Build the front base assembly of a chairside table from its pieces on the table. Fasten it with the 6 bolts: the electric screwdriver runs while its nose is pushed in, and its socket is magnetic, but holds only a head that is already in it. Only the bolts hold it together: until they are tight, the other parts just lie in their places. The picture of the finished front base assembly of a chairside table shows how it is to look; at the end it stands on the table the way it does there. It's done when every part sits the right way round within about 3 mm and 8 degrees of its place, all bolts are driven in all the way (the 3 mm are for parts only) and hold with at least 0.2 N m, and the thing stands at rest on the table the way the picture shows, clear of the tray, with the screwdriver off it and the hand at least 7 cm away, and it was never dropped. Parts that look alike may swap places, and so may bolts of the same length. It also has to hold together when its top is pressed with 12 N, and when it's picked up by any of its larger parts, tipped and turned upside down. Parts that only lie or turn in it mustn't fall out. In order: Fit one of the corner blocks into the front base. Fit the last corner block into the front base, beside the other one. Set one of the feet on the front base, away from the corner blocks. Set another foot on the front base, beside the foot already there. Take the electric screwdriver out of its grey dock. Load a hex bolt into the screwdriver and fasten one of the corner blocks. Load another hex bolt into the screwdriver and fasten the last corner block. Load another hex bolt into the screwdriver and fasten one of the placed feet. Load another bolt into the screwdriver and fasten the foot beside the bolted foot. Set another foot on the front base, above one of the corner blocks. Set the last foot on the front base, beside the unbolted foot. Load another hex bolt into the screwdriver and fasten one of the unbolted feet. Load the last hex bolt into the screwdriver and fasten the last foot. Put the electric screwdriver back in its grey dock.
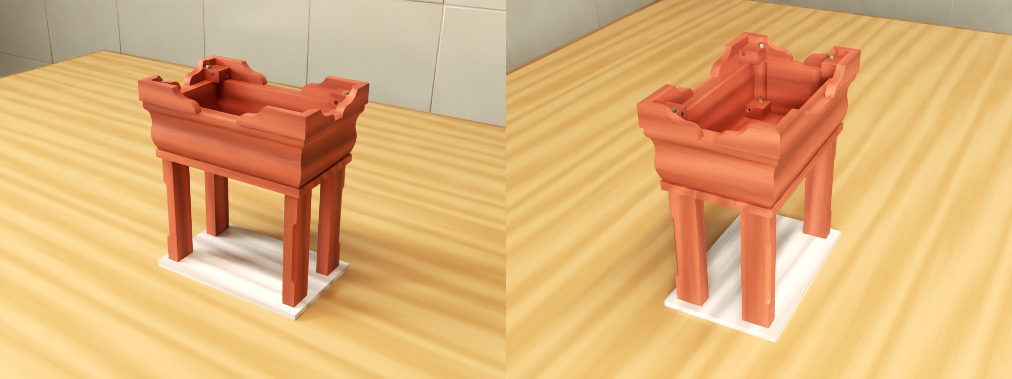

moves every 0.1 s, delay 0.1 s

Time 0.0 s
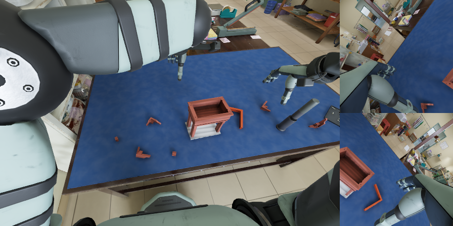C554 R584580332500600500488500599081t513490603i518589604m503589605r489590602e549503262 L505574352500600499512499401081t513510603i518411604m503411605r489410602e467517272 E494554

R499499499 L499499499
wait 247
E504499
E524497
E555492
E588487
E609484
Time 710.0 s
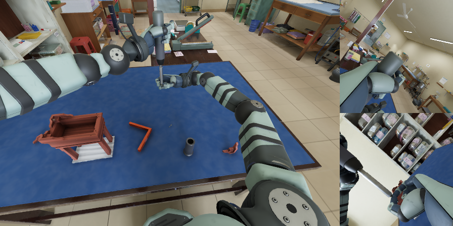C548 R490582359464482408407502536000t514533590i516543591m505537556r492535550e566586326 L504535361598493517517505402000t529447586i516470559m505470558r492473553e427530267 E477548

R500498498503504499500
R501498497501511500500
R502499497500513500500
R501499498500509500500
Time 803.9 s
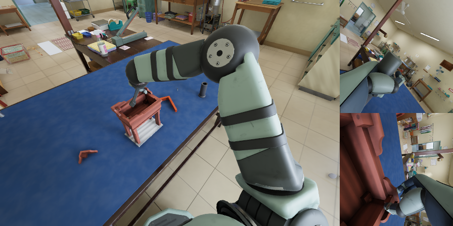C548 R467601375530586540422498563011t513522605i513555605m506537562r492534555e524527307 L377538324584494554554503416000t529446587i517466557m505467556r492469552e383546212 E477548

Rt500497500i500503500 Lr499492493
Rt500493500i500506500 Li501495492
Rt500491500i500509500m500500501
Ri500508500 Lt500498498i501495492
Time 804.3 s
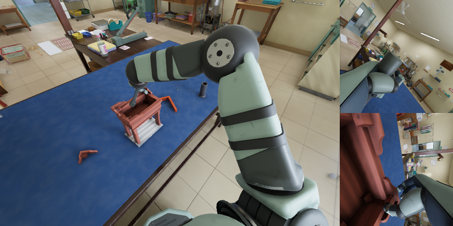C548 R467601375530586540422498563018t513518605i513560605m506537562r492534555e524527306 L377538324584495554554503416000t529446586i517466557m504467556r492470551e382546212 E477548

Li500495491
hold
Lr500492493
Rr500499501 Lt500498499
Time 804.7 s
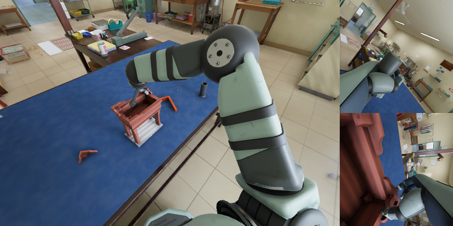C548 R467601375530586540422498563027t512512605i512566605m506537562r492534555e524527306 L377538324584495554554503416000t529446585i517467556m504468555r492470551e382546212 E477548

hold
hold
hold
Li501495491
hold
hold
Lt499497499
hold
hold
hold
Lt499497498
hold
Lt499497497r499492494
hold
Li500495491
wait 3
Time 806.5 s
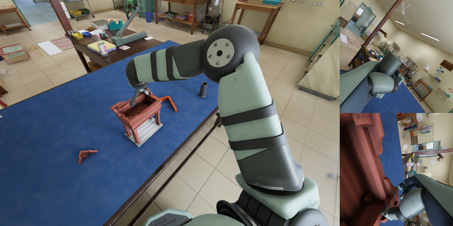C548 R467601375530586540422498563027t512512605i512566605m506537562r492533556e524527306 L377538324584495554554503416000t529445585i517467556m505468555r492470550e382546212 E477548

hold
hold
hold
hold
Lt500498499
Lm501493493
hold
hold
hold
Li501495490
Lm500493492
hold
Lt499498498
Li501495491
hold
hold
hold
Lt499498499m500493492
hold
hold
hold
hold
Lm499493493
hold
hold
Li500495491
Lt499498499
Lm501493492
Lr500491494
hold
hold
hold
hold
Lt500497499
hold
hold
hold
hold
Lt499497497
hold
hold
Li501495491
Lr499492494
hold
hold
hold
hold
Li501494492
hold
hold
hold
hold
Lt500498499
hold
hold
hold
hold
hold
hold
Lt499498498
hold
hold
Lt499498499
Li500495491
hold
hold
hold
hold
hold
Li501495491
hold
Lm500493492
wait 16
Lr499492493
hold
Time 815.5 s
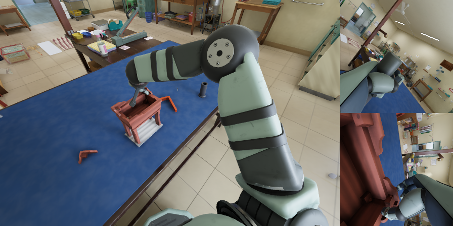C548 R467601375530586540422498563027t512512605i512566605m506537562r492533556e524527306 L377538324584495554554503416000t529445585i517467556m505468555r492470551e382546212 E477548

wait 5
Lr500491494
hold
hold
hold
hold
Lt500497499
hold
hold
hold
hold
Lt499497498
hold
hold
Li501494492
hold
Lt499497497
hold
hold
Lr499491494
Lm500493493
hold
Lt499498499
hold
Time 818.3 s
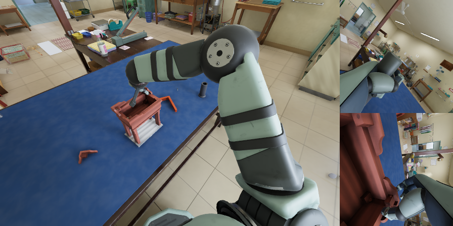C548 R467601375530586540422498563027t512512605i512566605m506537562r492533556e524527306 L377538324584495554554503416000t529445585i517467556m504467556r492470551e382546212 E477548

hold
hold
hold
hold
Lt499498499
Li500495491r499492494
hold
hold
hold
Lm501493492
Li501495491
Lt499499498
hold
hold
Lt499498499m500493492
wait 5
Lt500498499
Lm500493492
hold
hold
hold
hold
R501497498 Lr500492494
R499493496
R497487494 Lt499497499
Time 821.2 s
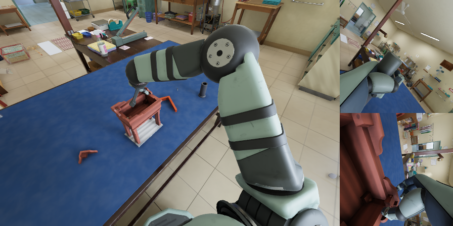C548 R467601375530586540422498563027t512512605i512566605m506537562r492533556e524527306 L377538324584495554554503416000t529445585i517467556m505468555r492470551e382546212 E477548

R495482491
R498477488
R506473484
R518472481500501500500
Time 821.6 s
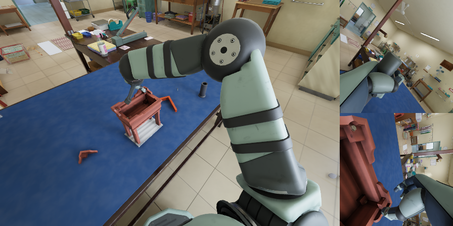C548 R465594371530586540422498563027t512512605i512566605m506537562r492533556e524524302 L377538324584495554554503416000t529445586i517467556m505468555r492470551e383546212 E477548

R530473478499502500500
R534477478
R533483480499502499500
R527488483
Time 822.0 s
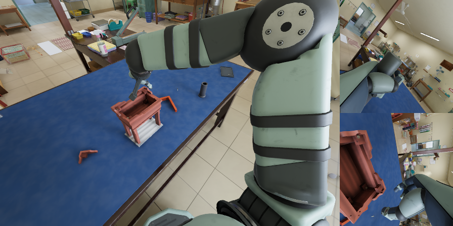C548 R475582362531587539423498564027t512512605i512566605m506537562r492533556e536515295 L377538324584495554554503416000t529445586i517467556m505468555r492470551e382546212 E477548

R518491488499501499500
R511494493 Lt500497498
hold
R503499499 Lt499497497m499493492
